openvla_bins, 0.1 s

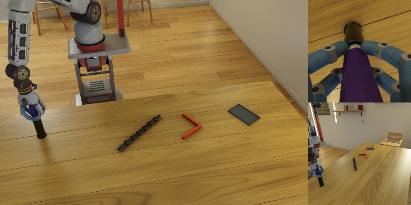R -562 68 1455, 8 79 61, 100 -4 -9, 16, tips 18 -22 143, 18 9 139, -18 3 136, -18 -11 139. Base. Camera 1125, 1 -76 -64

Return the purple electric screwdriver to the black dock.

128 128 128 128 128 128 111 128 118 131 128 147 133 128 148 133 128 110 133 128 128 128
